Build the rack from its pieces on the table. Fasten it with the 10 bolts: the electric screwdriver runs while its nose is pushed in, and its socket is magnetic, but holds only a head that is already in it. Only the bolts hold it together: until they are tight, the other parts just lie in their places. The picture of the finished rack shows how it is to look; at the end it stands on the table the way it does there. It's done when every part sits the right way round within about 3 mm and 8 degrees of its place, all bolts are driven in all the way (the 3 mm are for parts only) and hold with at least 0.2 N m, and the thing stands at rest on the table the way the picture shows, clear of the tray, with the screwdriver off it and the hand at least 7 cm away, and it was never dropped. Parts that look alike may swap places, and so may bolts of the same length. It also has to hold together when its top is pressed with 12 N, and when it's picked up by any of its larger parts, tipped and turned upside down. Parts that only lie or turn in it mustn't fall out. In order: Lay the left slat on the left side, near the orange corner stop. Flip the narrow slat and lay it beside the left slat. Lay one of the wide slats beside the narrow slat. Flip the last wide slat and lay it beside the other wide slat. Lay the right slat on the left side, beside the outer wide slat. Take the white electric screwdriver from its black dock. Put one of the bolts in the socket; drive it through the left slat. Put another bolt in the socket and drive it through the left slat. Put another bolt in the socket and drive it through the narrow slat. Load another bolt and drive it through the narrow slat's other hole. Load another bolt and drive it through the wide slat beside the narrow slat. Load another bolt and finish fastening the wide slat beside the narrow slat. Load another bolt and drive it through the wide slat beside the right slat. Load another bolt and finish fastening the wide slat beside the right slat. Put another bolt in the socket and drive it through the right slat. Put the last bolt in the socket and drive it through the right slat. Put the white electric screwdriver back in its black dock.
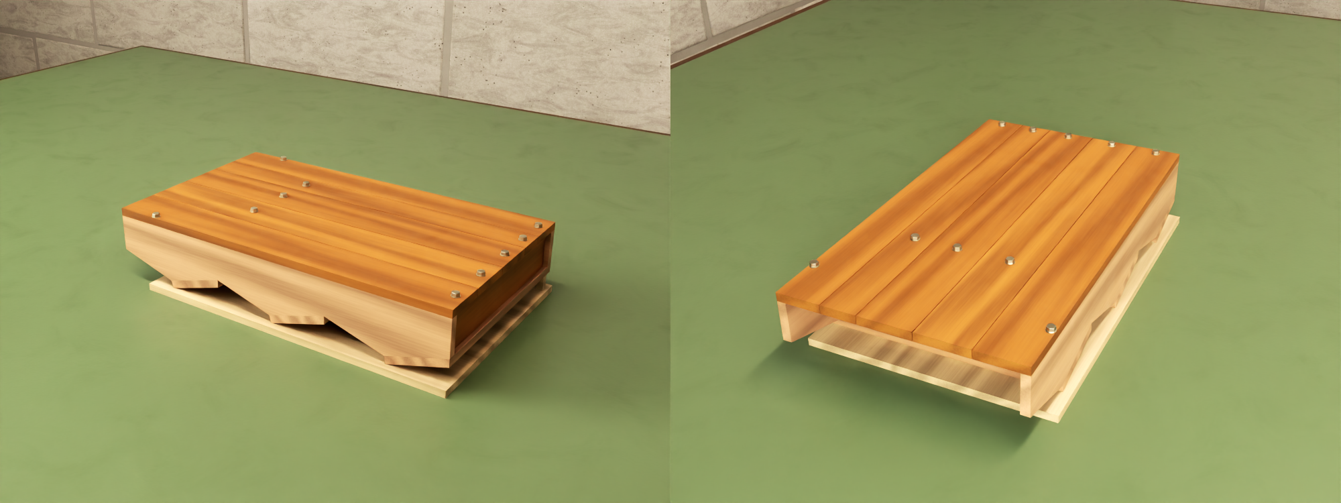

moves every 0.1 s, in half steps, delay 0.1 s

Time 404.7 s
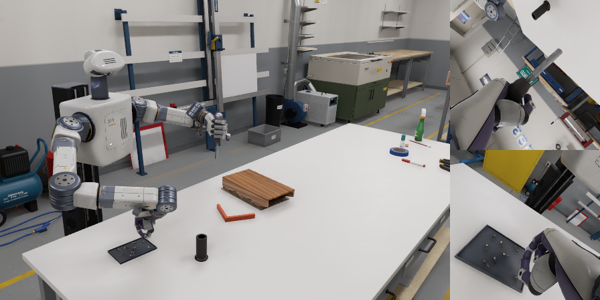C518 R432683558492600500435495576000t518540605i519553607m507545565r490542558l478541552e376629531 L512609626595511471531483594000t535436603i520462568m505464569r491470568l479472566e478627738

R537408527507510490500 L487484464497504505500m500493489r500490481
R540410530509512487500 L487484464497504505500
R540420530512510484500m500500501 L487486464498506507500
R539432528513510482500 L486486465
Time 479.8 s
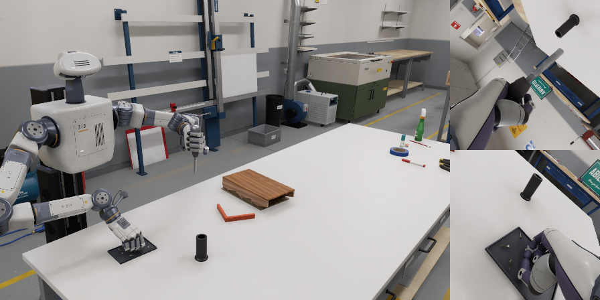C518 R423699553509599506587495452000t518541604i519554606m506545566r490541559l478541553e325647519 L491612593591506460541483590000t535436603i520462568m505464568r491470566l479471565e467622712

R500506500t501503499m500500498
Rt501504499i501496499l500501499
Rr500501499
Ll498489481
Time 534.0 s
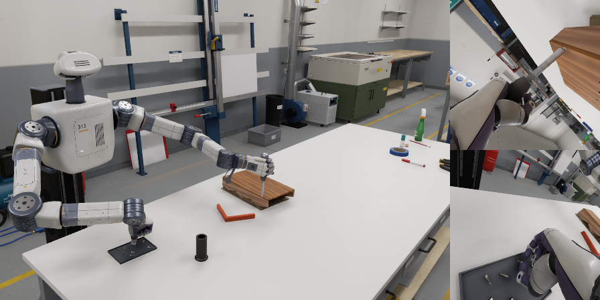C518 R423695562492599506509495599001t518535607i518558608m507544574r490541566l479539560e349643521 L560651643577508563439482577000t535436603i520462567m506464568r491470565l479471565e467635701

R492510502
R494510502500496500500
R494510502
R498510501
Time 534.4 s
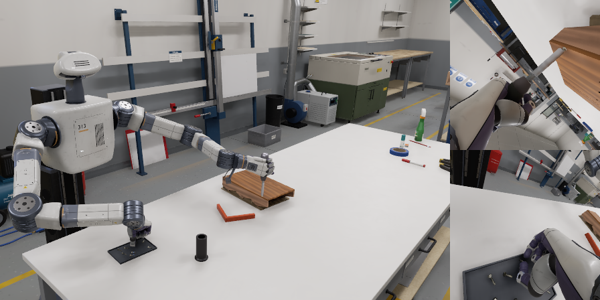C518 R422697562492599506506494600001t518535607i518558608m507544574r490541566l479539560e349644521 L560651643577508563439482577000t535436603i520462567m506464568r491470565l479471565e467635701

R498510501
R500500500
Lr498489489
Ri499501502
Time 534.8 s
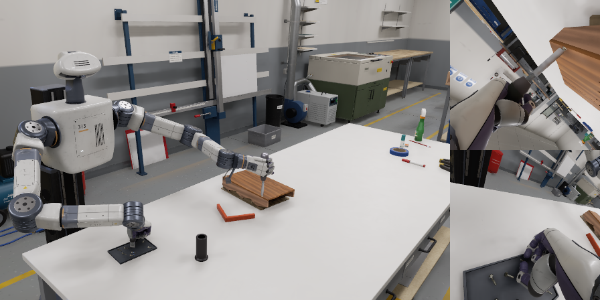C518 R421698562491599506506494600001t518535607i519558607m507544574r490541566l479539560e349644521 L560651643577508563439482577000t535436603i520462567m506464568r491469565l479471565e467635701

hold
hold
Ri500501501 Li500494490
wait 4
R499502498i499502501
R498502494
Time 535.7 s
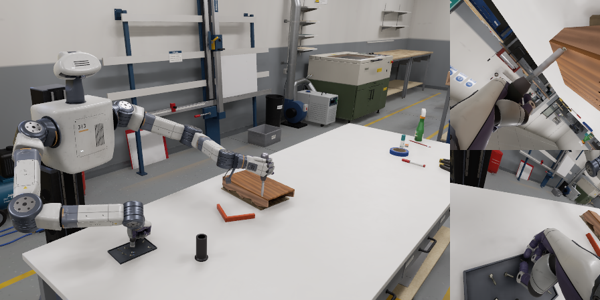C518 R421698562491599506506494600001t518535607i519558608m507544574r490541566l479539560e349644521 L560651643577508563439482577000t535436603i520462567m506464568r491469566l479471565e466635701

R499504488
R500504485
R500504485t500501499i500499499
Rt500503498i501496498m500500499r500500499l500500499 Lm499492492
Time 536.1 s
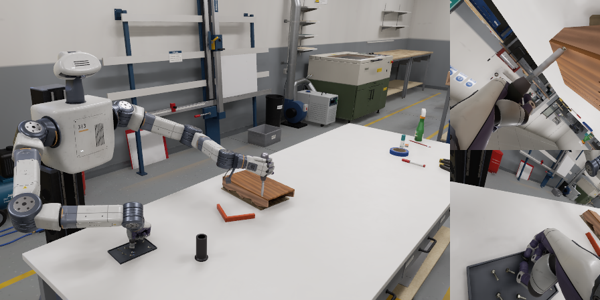C518 R421698560491599506506494600002t518535607i518560609m507544574r490541566l479539560e349644521 L560651643577508563439482577000t535436603i520462567m506464568r491469566l479471565e467635701

R499502496t500505497i501494497m500500497r500500497l500500497 Li501494490r499489488
R498502501t501505497i501494497l501500497 Ll498489482
R498504501m500500497r500500497
R500506500t500503499i500498499m500500497r500500497l501501498
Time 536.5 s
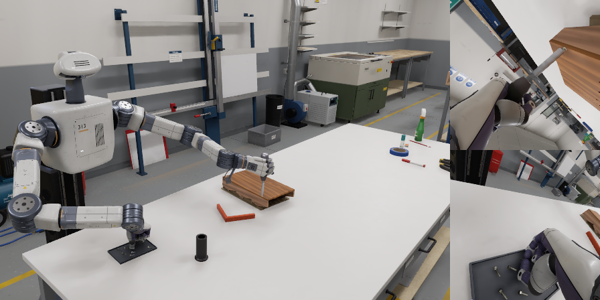C518 R421699560492599506506494600000t518540604i519554605m507544571r490541563l479539557e348644521 L560651643577508563439482577000t535436603i520462567m505464568r491469566l478471565e467635701

R499506498t500502500m500500497l500500498
R498506501t500503500i500498500m500500497r500500497l500500498 Ll499488482
R498506501i500497500m500500497l500500498
Rt500503499m500500497r500501497l500501498
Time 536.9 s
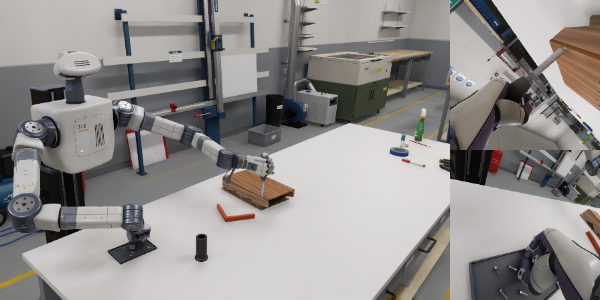C518 R421699560492599506506494600000t518540604i519554606m507544567r490541560l479539554e348644521 L560651643577508563439482577000t535436603i520462567m505464568r491469566l479471565e466635701

Rt500504499i501496499m500500497l500501498
Rr499501498
Rm500501498r499501498l500501499
Rl500501499 Lm500492492l499488482
